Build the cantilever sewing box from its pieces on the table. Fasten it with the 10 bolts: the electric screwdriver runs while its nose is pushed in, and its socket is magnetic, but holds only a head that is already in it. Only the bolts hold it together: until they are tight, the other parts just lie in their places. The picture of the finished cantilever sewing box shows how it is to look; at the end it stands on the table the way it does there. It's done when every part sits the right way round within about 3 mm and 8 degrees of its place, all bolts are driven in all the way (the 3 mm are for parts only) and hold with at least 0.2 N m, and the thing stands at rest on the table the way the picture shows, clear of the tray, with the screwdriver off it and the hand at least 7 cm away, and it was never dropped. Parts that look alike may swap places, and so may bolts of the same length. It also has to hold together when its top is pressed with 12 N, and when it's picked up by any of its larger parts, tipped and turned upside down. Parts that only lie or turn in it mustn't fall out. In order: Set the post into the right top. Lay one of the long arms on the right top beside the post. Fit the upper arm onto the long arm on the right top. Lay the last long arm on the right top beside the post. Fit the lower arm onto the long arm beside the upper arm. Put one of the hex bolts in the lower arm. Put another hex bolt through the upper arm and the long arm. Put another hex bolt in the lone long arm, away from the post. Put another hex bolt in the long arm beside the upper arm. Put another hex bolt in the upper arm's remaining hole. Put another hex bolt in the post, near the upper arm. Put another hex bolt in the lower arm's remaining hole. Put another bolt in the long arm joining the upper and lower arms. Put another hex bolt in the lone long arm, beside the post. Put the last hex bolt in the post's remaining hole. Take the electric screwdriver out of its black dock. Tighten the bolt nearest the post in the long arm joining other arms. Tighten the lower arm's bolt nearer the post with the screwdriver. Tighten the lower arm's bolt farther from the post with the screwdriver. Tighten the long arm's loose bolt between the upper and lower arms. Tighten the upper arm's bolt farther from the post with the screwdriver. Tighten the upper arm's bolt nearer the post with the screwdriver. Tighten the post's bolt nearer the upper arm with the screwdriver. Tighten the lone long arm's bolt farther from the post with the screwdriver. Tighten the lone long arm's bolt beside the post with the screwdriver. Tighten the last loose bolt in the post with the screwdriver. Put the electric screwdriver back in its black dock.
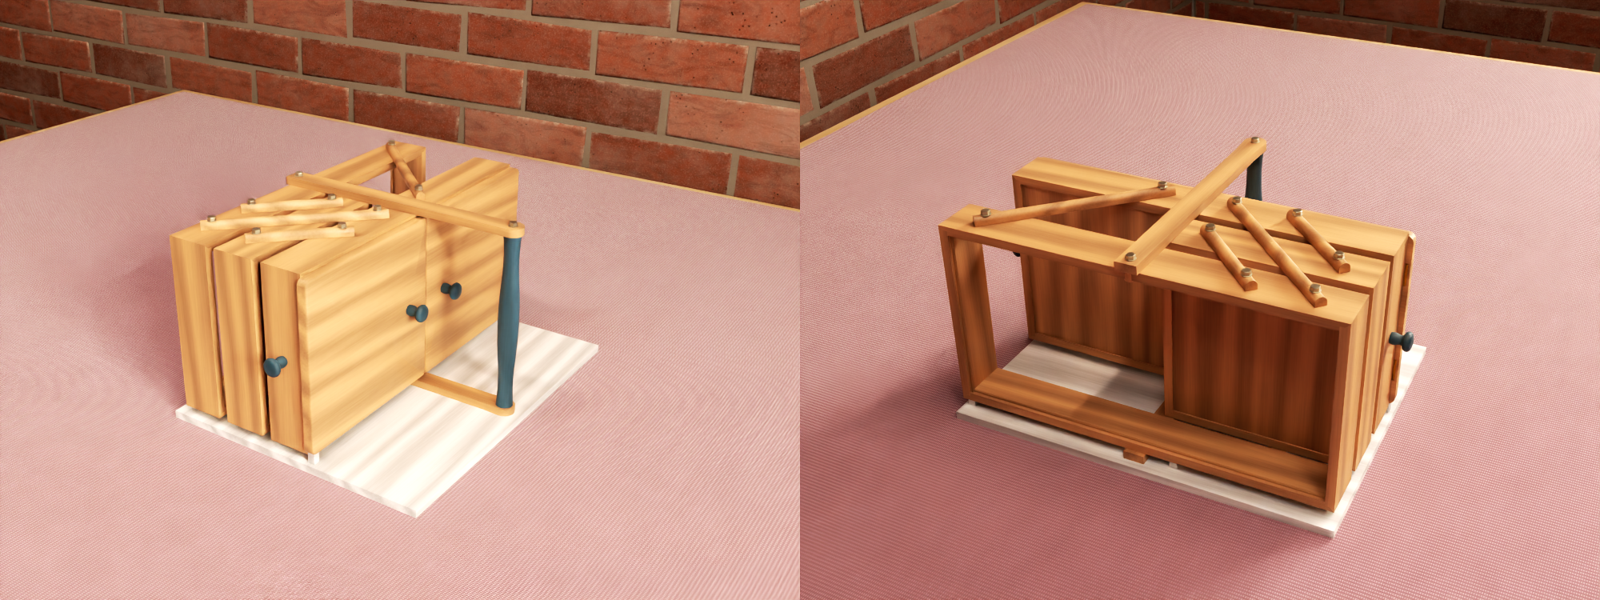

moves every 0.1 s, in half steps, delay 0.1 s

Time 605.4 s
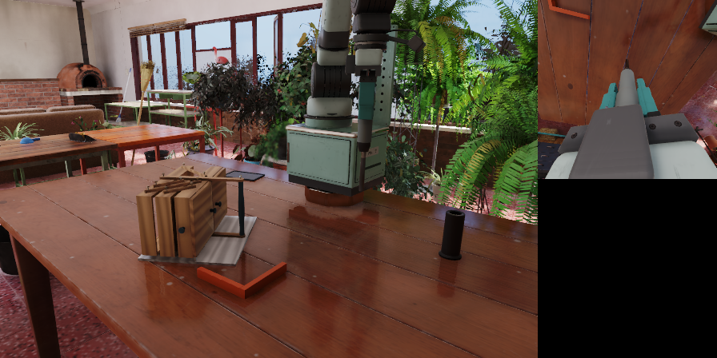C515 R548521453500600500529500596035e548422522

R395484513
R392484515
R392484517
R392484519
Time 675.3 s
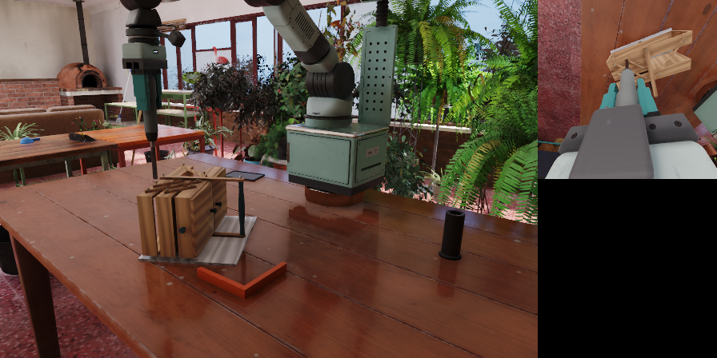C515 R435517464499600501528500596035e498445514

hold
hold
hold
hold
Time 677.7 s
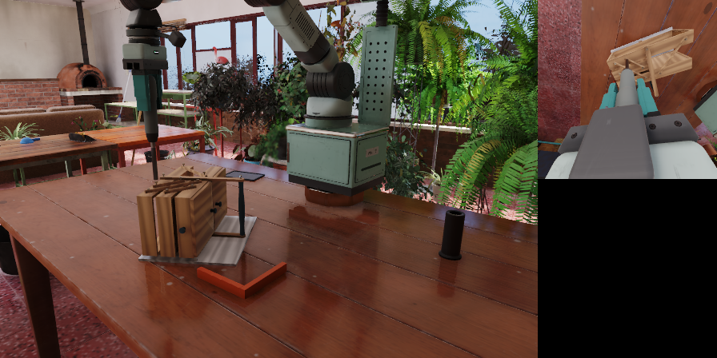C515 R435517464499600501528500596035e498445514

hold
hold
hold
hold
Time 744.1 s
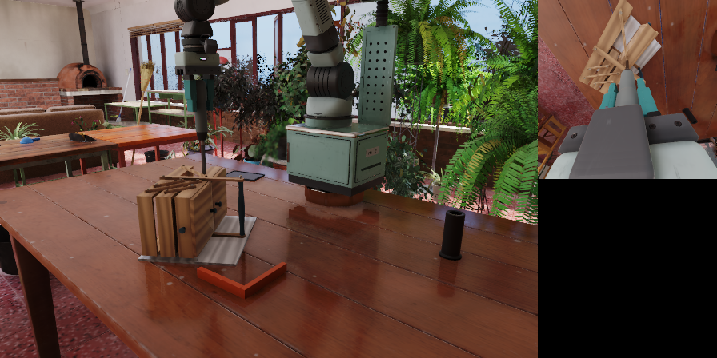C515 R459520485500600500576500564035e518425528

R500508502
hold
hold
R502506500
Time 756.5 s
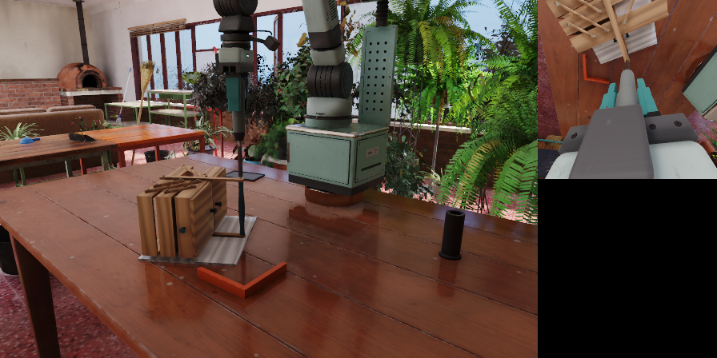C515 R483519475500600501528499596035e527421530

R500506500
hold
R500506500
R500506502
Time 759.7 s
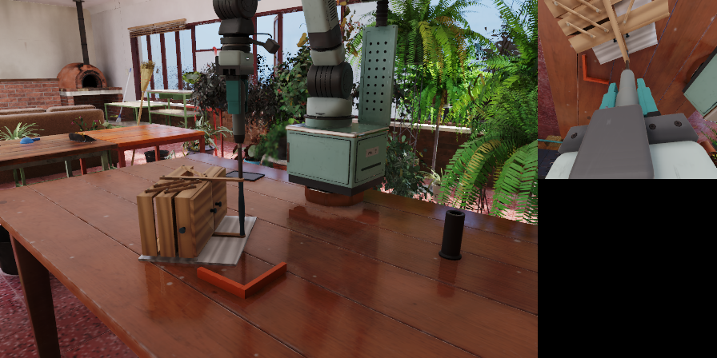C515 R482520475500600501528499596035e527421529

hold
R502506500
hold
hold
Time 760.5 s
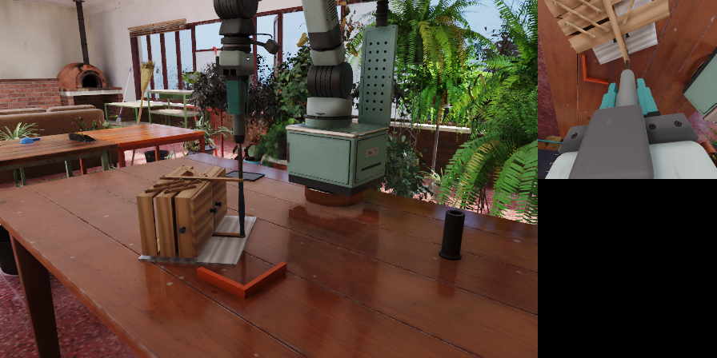C515 R483521475500600501528499596035e527421529

R500506502
hold
hold
R500506500
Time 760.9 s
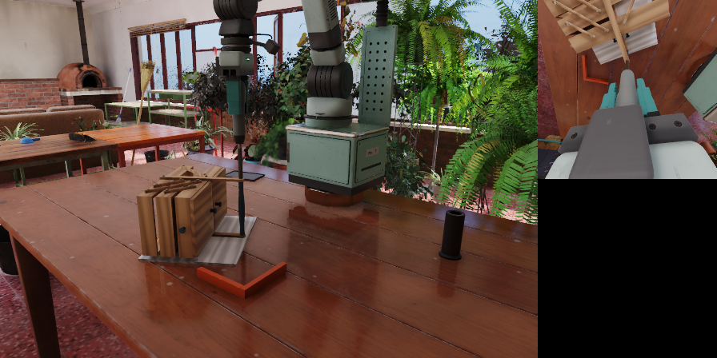C515 R483521475500600501528500596035e527421529

hold
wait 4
R500508500
hold
hold
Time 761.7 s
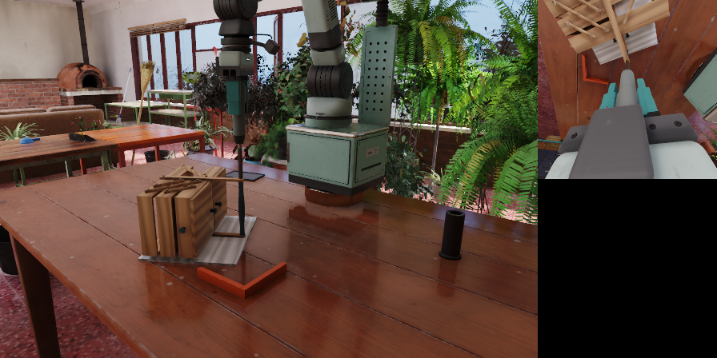C515 R483521475500600501528499596035e527422529

hold
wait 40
R500502502500494500500
R500496502500488500500
R502492500500488500500
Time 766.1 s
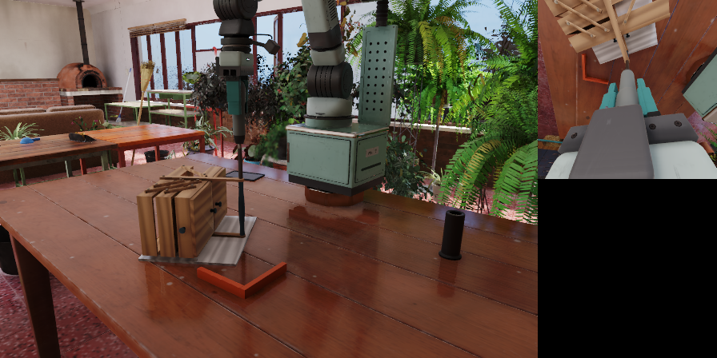C515 R483521475500600501526499597035e527422529

R502490500
R500484500
R500480500
R500478500
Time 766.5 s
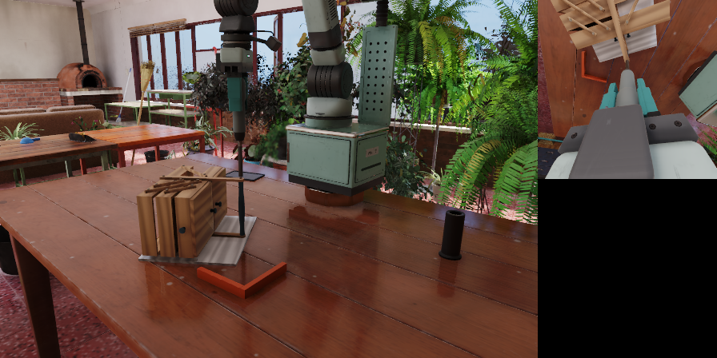C515 R483518475500600501522499598035e527421530

R500474500
R509474495
R524476490
R550484480
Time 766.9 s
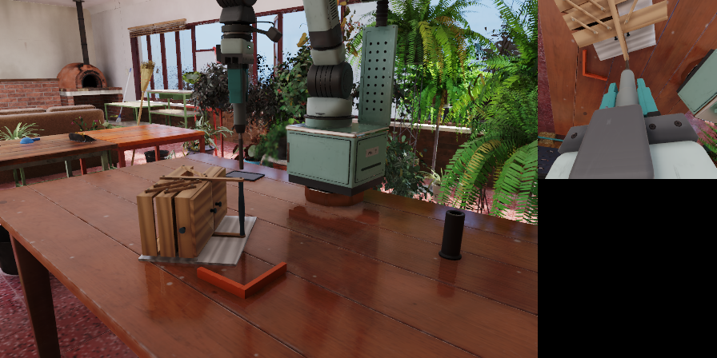C515 R484514474500600501522499598035e528420532

R573490473
R592498468
R603502464500502500500
R607506465
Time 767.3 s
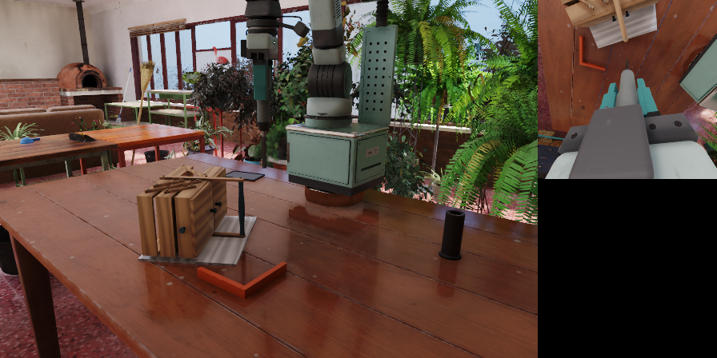C515 R499513469499600501522499598035e534419533

R609506465500502500500
R608508469500502500500
R608510471
R610510471498502500500
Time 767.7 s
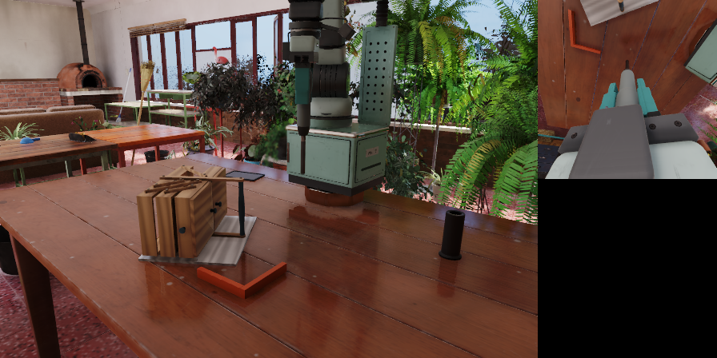C515 R522515462499600501524499597035e540418532

R608510471
R610510471500502500500
R614512474
R611510477500502500500
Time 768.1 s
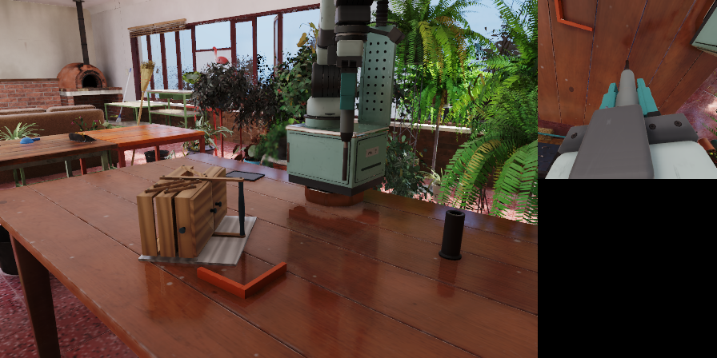C515 R545517457499600501525499597035e545419528

R611512479
R610512481
R612514484500502500500
R614514486
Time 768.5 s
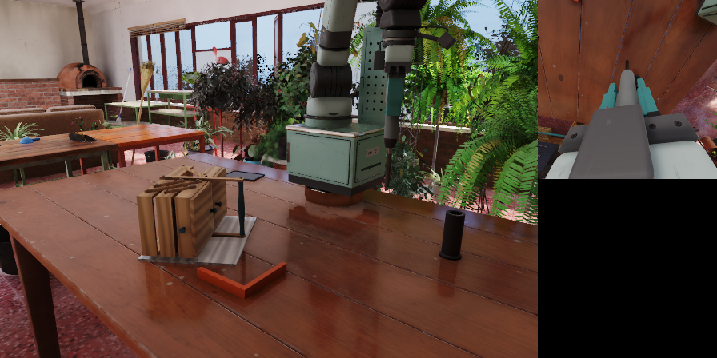C515 R567520453499600501526499597035e552421523

R615514488e536520467
R609514489498502500500
R601516490
R584518493
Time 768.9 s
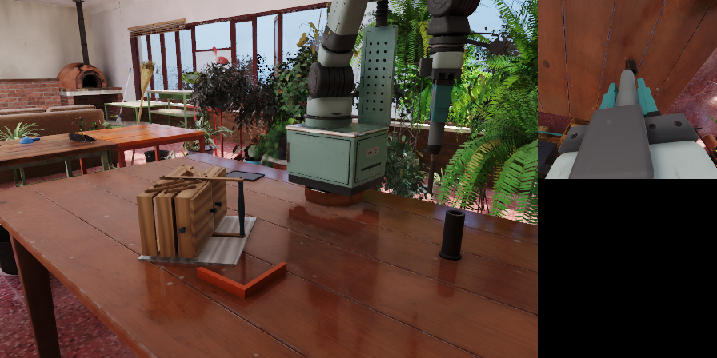C515 R590523451499600501527500596035e560426516

R567520497500500500500
R545526497
R523534498
R506534499
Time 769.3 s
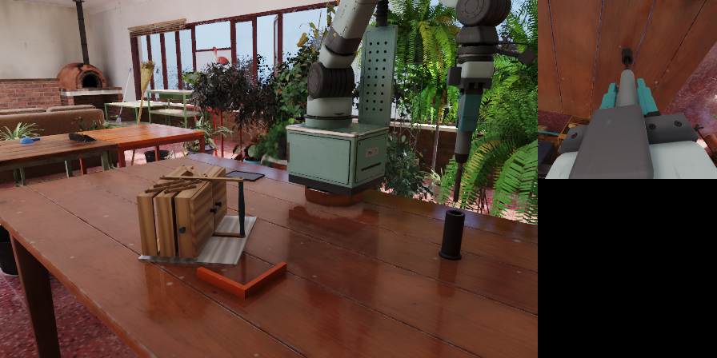C515 R603528450499600501528500596035e567430512

R500526500
R500514500
hold
hold
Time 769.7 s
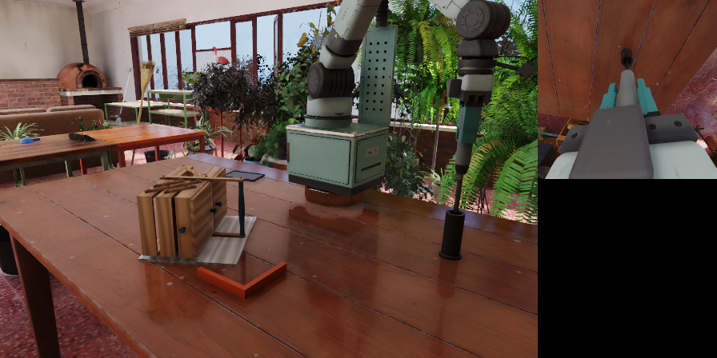C515 R603534450499600501528500596035e568432509

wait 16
R498502500
R498510500
R498522500
R500536500
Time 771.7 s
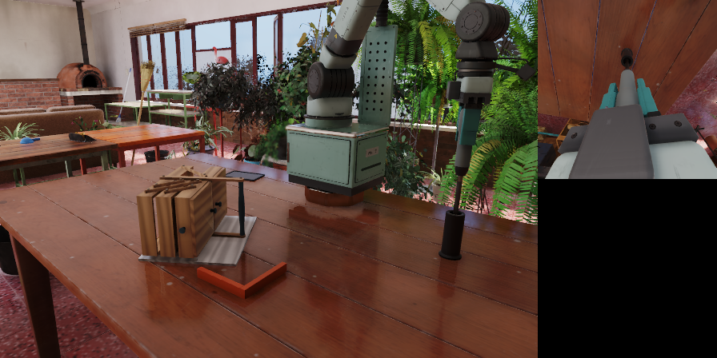C515 R603535450499600501528500596035e568432509

R500548500
R500554500
R500554500
R500554500
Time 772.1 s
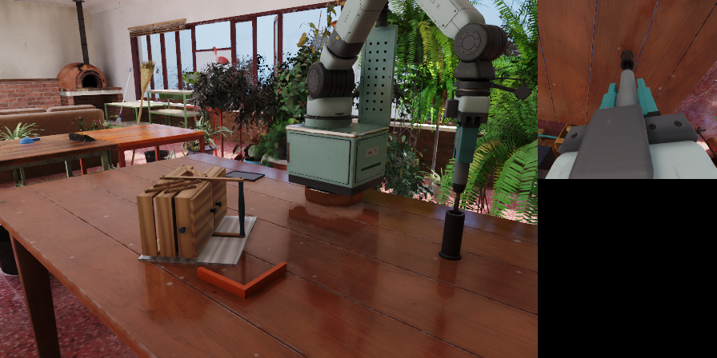C515 R603545450499600501528500596035e570436505

R500548500
R500536500
R500526500
R500518500
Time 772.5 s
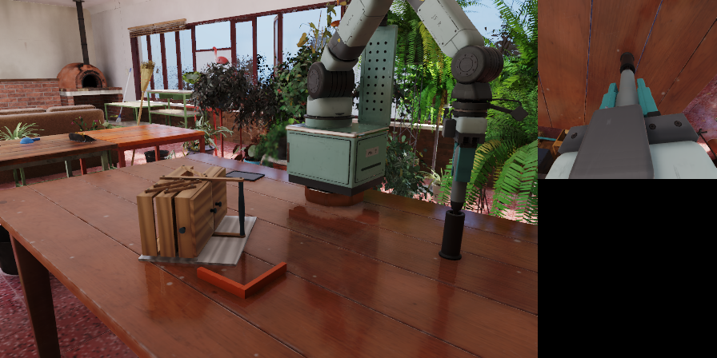C515 R603554449499600501528500596035e572440501

R500516500
R500512500
R500508500
hold
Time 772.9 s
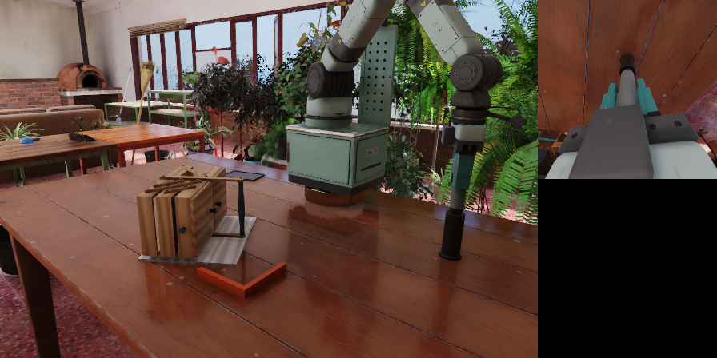C515 R603558449499600501528500596035e573442499

hold
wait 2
R500498498500500500523
R500500498
hold
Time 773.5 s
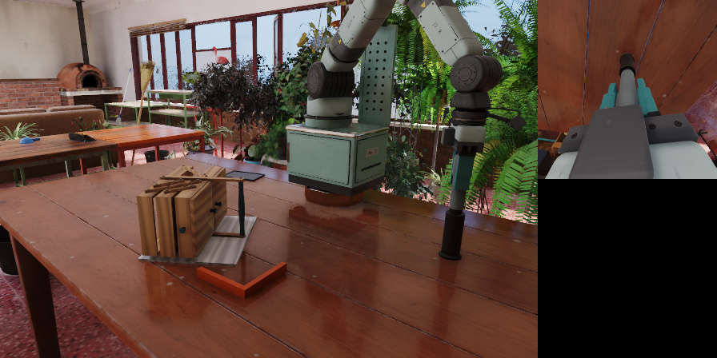C515 R603558449499600501528500596040e573442499

hold
hold
R500494502
R500482500
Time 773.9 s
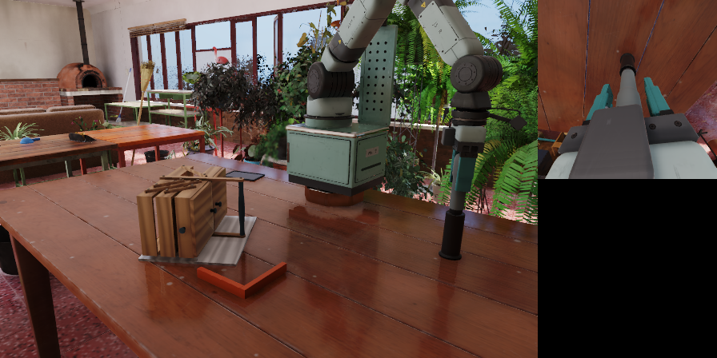C515 R603558449499600501528500596058e573442499

R500462500
R500440500
R502424500e481466529
R502416498
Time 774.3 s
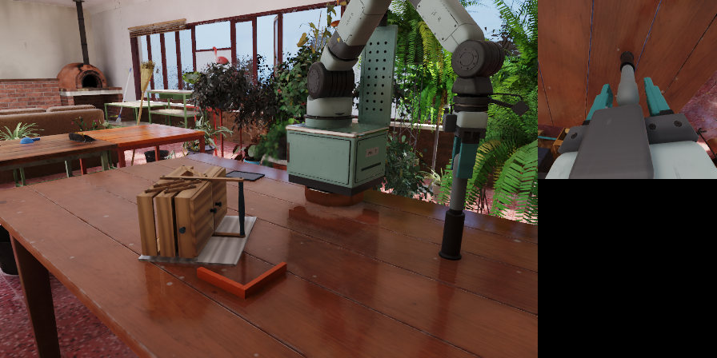C515 R603549449499600501528500596058e572439502

R500422500
R500432500
R498452502
R500468500
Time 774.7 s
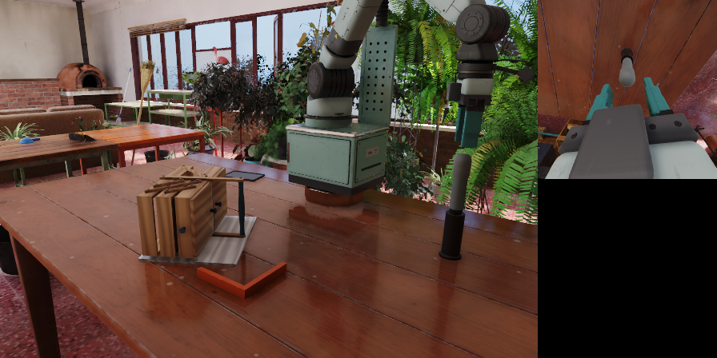C515 R603534450499600501528500596058e568433508

R500482500
hold
hold
hold
